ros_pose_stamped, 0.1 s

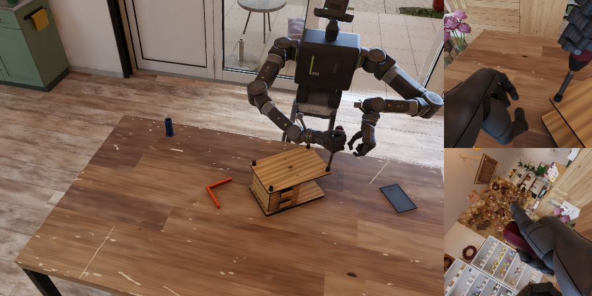R 580 131 1136, -35 89 28, 94 34 11, 0, tips 66 96 77, 21 33 81, 5 28 67, -11 26 62, -27 36 71. L 531 166 991, 29 -50 -82, -86 -51 0, 5, tips 17 -33 107, 18 -62 108, 6 -44 74, -10 -40 66, -22 -39 59. Base. Camera 1743 -56 2065, -70 -20 -69, -27 96 -1
right_pose: {position: {x: 0.5801, y: 0.1309, z: 1.1360}, orientation: {x: -0.310, y: -0.516, z: -0.486, w: 0.634}}
right_gripper: {position: 0.0000}
right_thumb: {thumb_x: 0.0664, thumb_y: 0.0965, thumb_z: 0.0768}
right_index: {index_x: 0.0207, index_y: 0.0334, index_z: 0.0810}
right_middle: {middle_x: 0.0050, middle_y: 0.0278, middle_z: 0.0671}
right_ring: {ring_x: -0.0112, ring_y: 0.0264, ring_z: 0.0618}
right_little: {little_x: -0.0269, little_y: 0.0364, little_z: 0.0710}
left_pose: {position: {x: 0.5305, y: 0.1663, z: 0.9911}, orientation: {x: 0.829, y: -0.471, z: 0.261, w: 0.151}}
left_gripper: {position: 0.0054}
left_thumb: {thumb_x: 0.0173, thumb_y: -0.0327, thumb_z: 0.1066}
left_index: {index_x: 0.0183, index_y: -0.0624, index_z: 0.1078}
left_middle: {middle_x: 0.0059, middle_y: -0.0437, middle_z: 0.0738}
left_ring: {ring_x: -0.0101, ring_y: -0.0398, ring_z: 0.0655}
left_little: {little_x: -0.0217, little_y: -0.0395, little_z: 0.0593}
base: {forward: 0.0000, left: 0.0000, turn_left: 0.000}

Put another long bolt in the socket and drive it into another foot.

right_pose: {position: {x: 0.5801, y: 0.1309, z: 1.1289}, orientation: {x: -0.311, y: -0.516, z: -0.485, w: 0.634}}
right_thumb: {thumb_x: 0.0644, thumb_y: 0.0952, thumb_z: 0.0803}
right_index: {index_x: 0.0210, index_y: 0.0330, index_z: 0.0754}
right_middle: {middle_x: 0.0055, middle_y: 0.0296, middle_z: 0.0612}
right_ring: {ring_x: -0.0114, ring_y: 0.0277, ring_z: 0.0574}
right_little: {little_x: -0.0269, little_y: 0.0366, little_z: 0.0673}
left_pose: {position: {x: 0.5303, y: 0.1663, z: 0.9912}, orientation: {x: 0.829, y: -0.471, z: 0.261, w: 0.151}}
left_thumb: {thumb_x: 0.0178, thumb_y: -0.0322, thumb_z: 0.1065}
left_index: {index_x: 0.0183, index_y: -0.0621, index_z: 0.1078}
left_middle: {middle_x: 0.0058, middle_y: -0.0438, middle_z: 0.0740}
left_ring: {ring_x: -0.0100, ring_y: -0.0398, ring_z: 0.0653}
left_little: {little_x: -0.0216, little_y: -0.0395, little_z: 0.0594}
base: {forward: 0.0001, left: 0.0002, turn_left: 0.000}
